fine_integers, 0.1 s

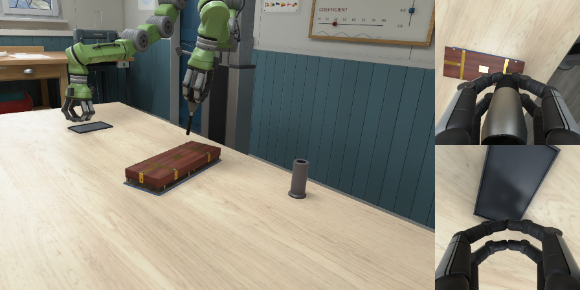R 645 2 40, 11 6 -99, -52 85 -1, 0, tips 18 -7 130, 18 7 131, -18 6 130, -18 -7 130. L 460 500 209, 9 -18 -98, -88 -48 0, 11, tips 19 13 144, 18 -14 145, -18 -12 143, -18 12 144. Base. Camera 1109 1362 423, -62 -72 -32, -76 64 5
64547,174,4005,-8224,29072,383,0,1839,-702,13029,1842,659,13052,-1842,588,13008,-1842,-694,13014,46015,49952,20916,26018,-15426,2612,1108,1890,1310,14444,1842,-1398,14465,-1842,-1186,14350,-1842,1165,14366,0,0,0

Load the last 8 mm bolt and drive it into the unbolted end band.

63227,1129,6997,-4557,30207,1795,0,1839,-532,12934,1842,343,12891,-1842,310,12877,-1842,-437,12885,46721,45319,21934,24622,-15222,4456,38,1597,-395,13647,2642,1193,13057,-1042,990,13260,-1042,-1229,12982,-2,-6,-3
